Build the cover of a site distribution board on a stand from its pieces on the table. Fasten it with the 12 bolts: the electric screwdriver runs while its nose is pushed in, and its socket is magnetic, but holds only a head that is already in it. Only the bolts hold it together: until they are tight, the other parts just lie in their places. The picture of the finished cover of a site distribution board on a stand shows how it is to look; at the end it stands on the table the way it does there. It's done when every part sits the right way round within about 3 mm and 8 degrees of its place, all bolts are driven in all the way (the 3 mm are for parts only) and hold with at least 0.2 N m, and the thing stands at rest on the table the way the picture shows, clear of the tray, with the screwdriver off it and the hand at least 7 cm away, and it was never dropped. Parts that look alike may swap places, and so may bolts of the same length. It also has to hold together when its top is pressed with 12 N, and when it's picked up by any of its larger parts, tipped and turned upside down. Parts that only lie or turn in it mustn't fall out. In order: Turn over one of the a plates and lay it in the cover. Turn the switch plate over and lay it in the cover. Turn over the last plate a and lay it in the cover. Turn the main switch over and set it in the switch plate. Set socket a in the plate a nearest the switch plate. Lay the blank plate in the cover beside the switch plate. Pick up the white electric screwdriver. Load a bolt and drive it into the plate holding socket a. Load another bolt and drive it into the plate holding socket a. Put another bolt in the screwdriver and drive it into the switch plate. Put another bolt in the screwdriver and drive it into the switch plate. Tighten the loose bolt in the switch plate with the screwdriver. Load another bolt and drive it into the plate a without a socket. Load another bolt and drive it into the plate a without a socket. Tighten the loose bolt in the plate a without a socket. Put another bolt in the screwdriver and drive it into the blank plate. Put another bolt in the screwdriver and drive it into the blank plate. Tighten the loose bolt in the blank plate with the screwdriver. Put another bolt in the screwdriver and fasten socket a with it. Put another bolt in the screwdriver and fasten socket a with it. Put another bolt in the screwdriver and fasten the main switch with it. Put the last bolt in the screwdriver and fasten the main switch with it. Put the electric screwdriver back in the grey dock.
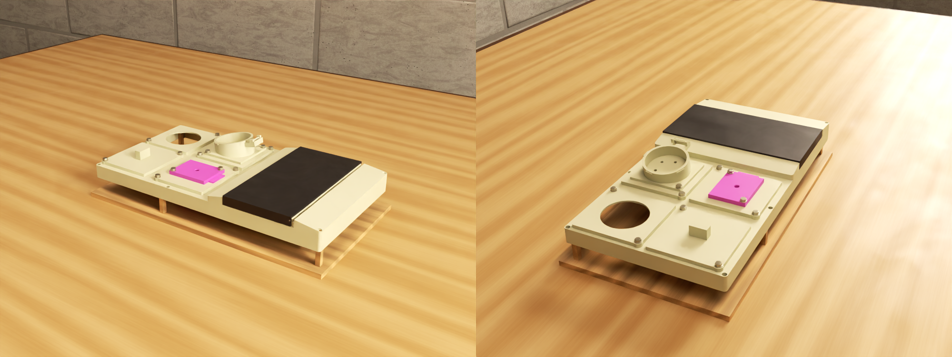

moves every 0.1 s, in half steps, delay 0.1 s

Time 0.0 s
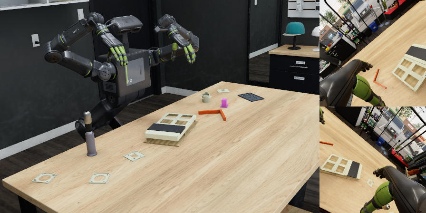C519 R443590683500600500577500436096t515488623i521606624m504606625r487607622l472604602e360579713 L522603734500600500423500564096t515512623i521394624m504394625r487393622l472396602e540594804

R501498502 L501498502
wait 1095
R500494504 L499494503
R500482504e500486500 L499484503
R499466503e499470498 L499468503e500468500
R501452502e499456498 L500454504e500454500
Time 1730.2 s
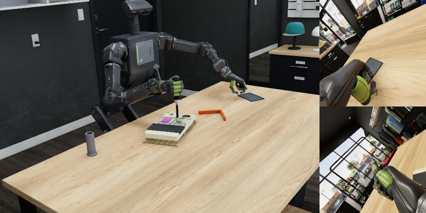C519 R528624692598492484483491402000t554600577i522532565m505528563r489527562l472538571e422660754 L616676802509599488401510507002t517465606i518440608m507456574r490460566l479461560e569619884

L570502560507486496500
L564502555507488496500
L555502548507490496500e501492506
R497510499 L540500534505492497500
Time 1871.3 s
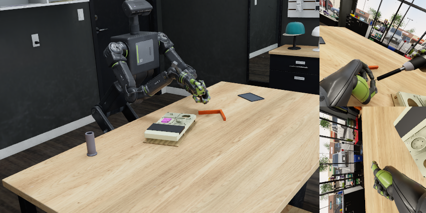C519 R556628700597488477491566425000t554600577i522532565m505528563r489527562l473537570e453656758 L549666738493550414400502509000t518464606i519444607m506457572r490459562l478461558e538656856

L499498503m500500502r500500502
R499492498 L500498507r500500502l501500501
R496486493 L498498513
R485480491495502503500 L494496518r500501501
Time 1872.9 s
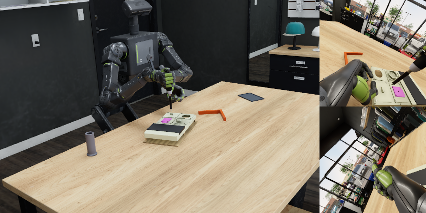C519 R515613696597490476476499403000t554600577i522532565m505528563r489527562l473537570e412658751 L509657728485551415401496515002t518465606i518441608m506456574r490460566l479461560e529646837

R482516504488502503500
R493522504
R498522504 L501498502
R498514501
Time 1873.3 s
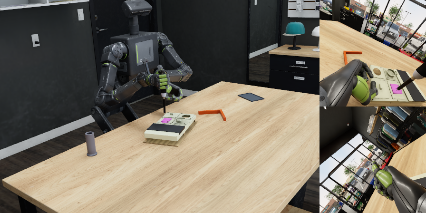C519 R511617697597490476475491404000t554600577i522532565m505528563r489527562l473537570e409661755 L508657728484552416401496516002t518465606i518441608m506456574r490460566l479461560e530646836

R498508501
hold
hold
hold
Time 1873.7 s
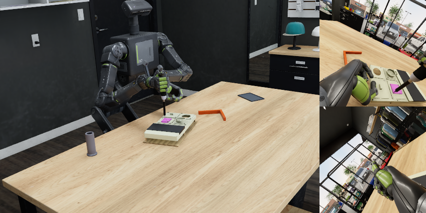C519 R511619696597490476475491404000t554600577i522532565m505528563r489527562l473537570e409661756 L508657727484552416401496516002t518465606i518441608m506456574r490460566l479461560e530646836

hold
hold
hold
hold
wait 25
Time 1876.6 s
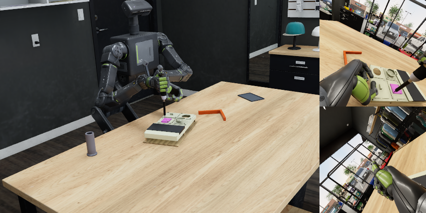C519 R511619696597490476475491404000t554600577i522532565m505528563r489527562l473537570e409661756 L508657727484552416401496516002t518465606i518441608m506456574r490460566l479461560e530646836

hold
hold
hold
hold
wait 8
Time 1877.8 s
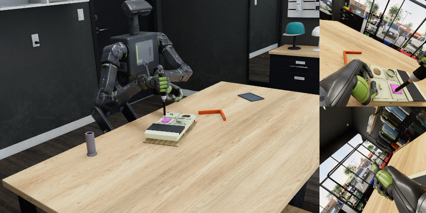C519 R511619696597490476475491404000t554600577i522532565m505528563r489527562l473537570e409661756 L508657727484552416401496516002t518465606i518441608m506456574r490460566l479461560e530646836

hold
hold
hold
hold
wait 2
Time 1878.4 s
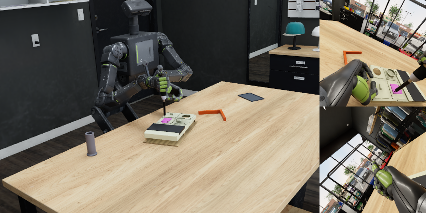C519 R511619696597490476475491404000t554600577i522532565m505528563r489527562l473537570e409661756 L508657727484552416401496516002t518465606i518441608m506456574r490460566l479461560e530646836

hold
hold
hold
hold
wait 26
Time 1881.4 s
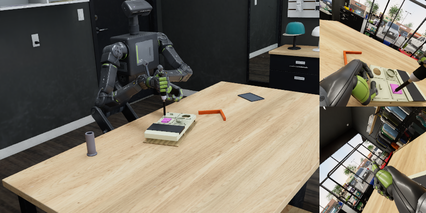C519 R511619696597490476475491404000t554600577i522532565m505528563r489527562l473537570e409661756 L508657727484552416401496516002t518465606i518441608m506456574r490460566l479461560e530646836

hold
hold
hold
hold
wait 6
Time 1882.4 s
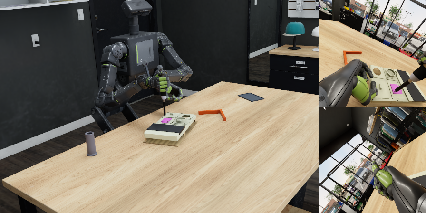C519 R511619696597490476475491404000t554600577i522532565m505528563r489527562l473537570e409661756 L508657727484552416401496516002t518465606i518441608m506456574r490460566l479461560e530646836

hold
hold
hold
hold
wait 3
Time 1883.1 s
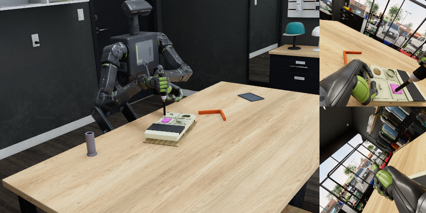C519 R511619696597490476475491404000t554600577i522532565m505528563r489527562l473537570e409661756 L508657727484552416401496516002t518465606i518441608m506456574r490460566l479461560e530646836

hold
hold
hold
hold
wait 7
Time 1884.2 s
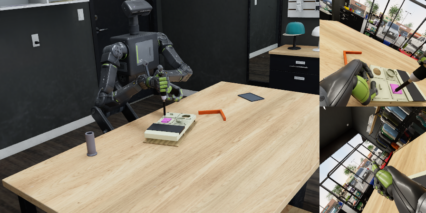C519 R511619696597490476475491404000t554600577i522532565m505528563r489527562l473537570e409661756 L508657727484552416401496516002t518465606i518441608m506456574r490460566l479461560e530646836

hold
hold
hold
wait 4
R499498503
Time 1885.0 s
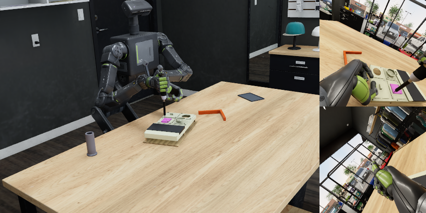C519 R511619696597490476475491404000t554600577i522532565m505528563r489527562l473537570e409661756 L508657727484552416401496516002t518465606i518441608m506456574r490460566l479461560e530646836

hold
R498498504
R498498504
R499500503
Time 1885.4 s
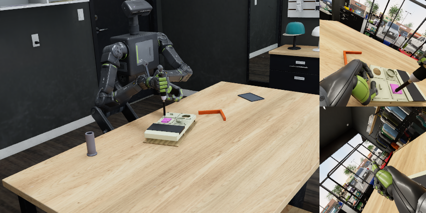C519 R511619696597490476475491404000t554600577i522532565m505528563r489527562l473537570e409662757 L508657727484552416401496516002t518465606i518441608m506456574r490460566l479461560e530646836

hold
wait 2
R500498504
hold
R499498503
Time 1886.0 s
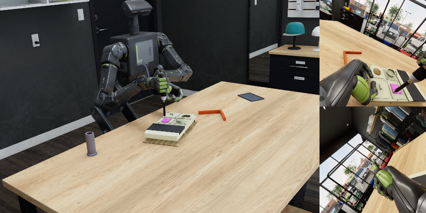C519 R511620696597490476475491404000t554600577i522532565m505528563r489527562l473537570e409662757 L508657727484552416401496516002t518465606i518441608m506456574r490460566l479461560e530646836

R499498503
hold
hold
hold
